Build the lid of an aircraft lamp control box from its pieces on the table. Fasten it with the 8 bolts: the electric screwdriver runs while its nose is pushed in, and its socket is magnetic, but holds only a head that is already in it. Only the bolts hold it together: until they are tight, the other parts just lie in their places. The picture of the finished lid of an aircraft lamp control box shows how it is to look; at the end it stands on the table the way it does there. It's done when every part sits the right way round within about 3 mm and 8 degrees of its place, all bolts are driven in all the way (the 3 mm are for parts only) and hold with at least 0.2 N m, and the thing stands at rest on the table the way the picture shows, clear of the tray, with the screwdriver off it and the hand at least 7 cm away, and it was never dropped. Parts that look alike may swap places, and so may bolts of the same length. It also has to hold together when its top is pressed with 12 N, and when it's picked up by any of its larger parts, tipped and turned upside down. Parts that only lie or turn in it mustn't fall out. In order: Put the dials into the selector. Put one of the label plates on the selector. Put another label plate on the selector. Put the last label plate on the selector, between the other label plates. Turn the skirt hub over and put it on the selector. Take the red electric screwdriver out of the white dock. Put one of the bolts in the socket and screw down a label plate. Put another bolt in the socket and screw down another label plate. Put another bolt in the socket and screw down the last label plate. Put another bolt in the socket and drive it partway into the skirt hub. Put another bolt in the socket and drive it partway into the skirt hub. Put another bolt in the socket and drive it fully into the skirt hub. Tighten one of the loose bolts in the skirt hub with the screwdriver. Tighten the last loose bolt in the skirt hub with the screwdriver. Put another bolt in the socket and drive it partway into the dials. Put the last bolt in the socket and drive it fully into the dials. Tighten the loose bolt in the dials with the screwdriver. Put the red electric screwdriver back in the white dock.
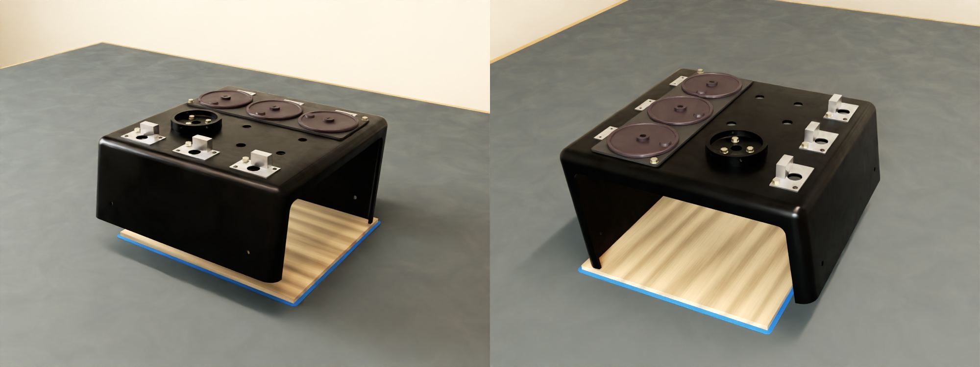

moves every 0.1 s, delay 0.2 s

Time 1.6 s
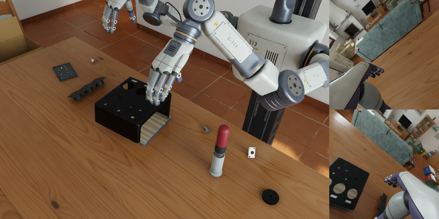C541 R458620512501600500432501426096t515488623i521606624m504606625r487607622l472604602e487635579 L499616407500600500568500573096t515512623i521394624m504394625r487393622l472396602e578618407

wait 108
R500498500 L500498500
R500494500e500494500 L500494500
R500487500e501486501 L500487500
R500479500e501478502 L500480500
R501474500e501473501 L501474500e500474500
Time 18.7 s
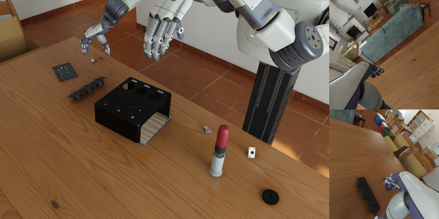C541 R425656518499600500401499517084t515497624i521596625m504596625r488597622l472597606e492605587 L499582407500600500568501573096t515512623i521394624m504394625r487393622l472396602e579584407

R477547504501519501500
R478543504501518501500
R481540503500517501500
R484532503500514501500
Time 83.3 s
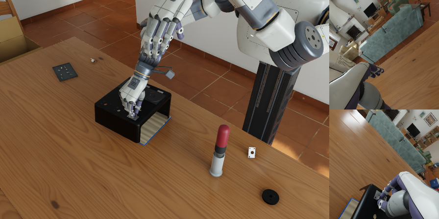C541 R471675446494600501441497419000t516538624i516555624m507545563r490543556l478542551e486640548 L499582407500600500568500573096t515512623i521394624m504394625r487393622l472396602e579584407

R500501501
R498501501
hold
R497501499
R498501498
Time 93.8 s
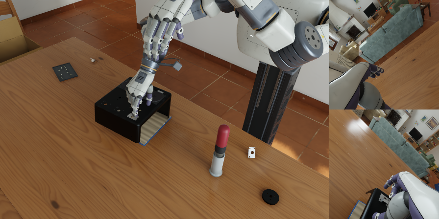C541 R480669445497600496446495416042t515507624i515586625m506544574r490540566l478539559e486639549 L499582407500600500568500573096t515512623i521394624m504394625r487393622l472396602e579584407

R553511495492489494500
R553512495492489494500e509514503
R553512495493490494500
R552512495493490495500
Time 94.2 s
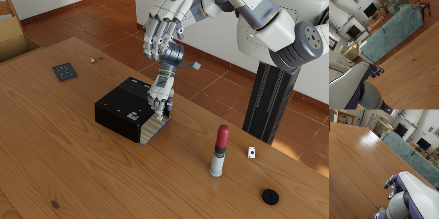C541 R502674443506599486458490410042t515507624i515586625m506544574r490540566l478539559e489644551 L499582407500600500568500573096t515512623i521394624m504394625r487393622l472396602e579584407

R553512495493490495500
R552512495492490494500
R553513495492489494500
R553512495492489495500
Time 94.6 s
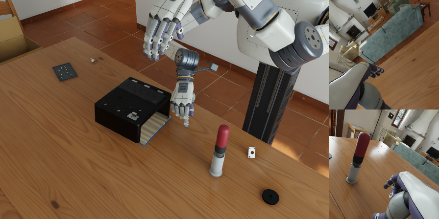C541 R524678441515596478471483406043t515507624i515586625m506544574r490540566l478539559e494652551 L499582407500600500568500573096t515512623i521394624m504394625r487393622l472396602e579584407

R554512495493489495500
R553512494493490494500
R552512494493490494500
R553512495492490495500e521517493
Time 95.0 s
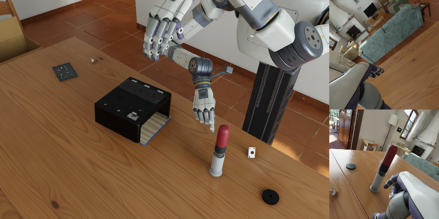C541 R546683438527592471484474405043t515507624i515586625m506544574r490540566l478539559e502661550 L499582407500600500568500573096t515512623i521394624m504394625r487393622l472396602e579584407

R552512495492490495500
R547510496493491495500
R538509496495492496500
R526506497496494497500
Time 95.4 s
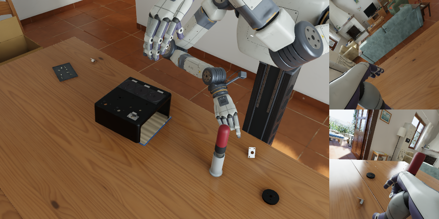C541 R568688436538586466495465406043t515507624i515586625m506544574r490540566l478539559e511669547 L499582407500600500568500573096t515512623i521394624m504394625r487393622l472396602e579584407

R516504498
R507502500499499499500
R502501500
hold
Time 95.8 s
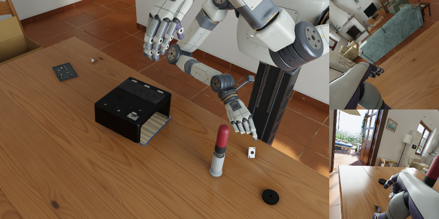C541 R581690435544582464501460408043t515507624i515586625m506544574r490540566l478539559e516672544 L499582407500600500568500573096t515512623i521394624m504394625r487393622l472396602e579584407

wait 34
Rt500506500i500496500
R498505497500499500500t500513500i500488500
R497510494500498500500t500513500
R496518490500497500500t500510500i500488500
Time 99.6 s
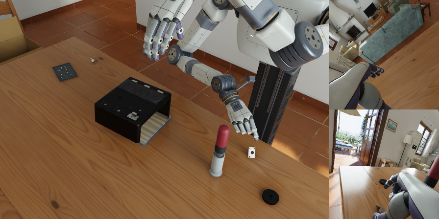C541 R581691435545582464501460409041t515508624i515585625m506544574r490540566l478539559e517673544 L499582407500600500568500573096t515512623i521394624m504394625r487393622l472396602e579584407

R495522488500496500500t500509500i500487500
R497521490t500508500i500488500
R501515493500498500500t500509500i500494500
R504512495t500501499i500496499
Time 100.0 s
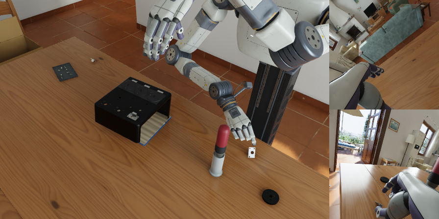C541 R580697431546582466505460409019t515522624i515570626m506544574r490540566l478539559e514671541 L499582407500600500568500573096t515512623i521394624m504394625r487393622l472396602e579584407

R505509496t501505499i501492498m500500499r500500499l501500499
R504508497t501508498i502488497m500500497r500500497l501500497
R503505498t501510498i502489497
Ri501494498m500500497r500500497l501500497
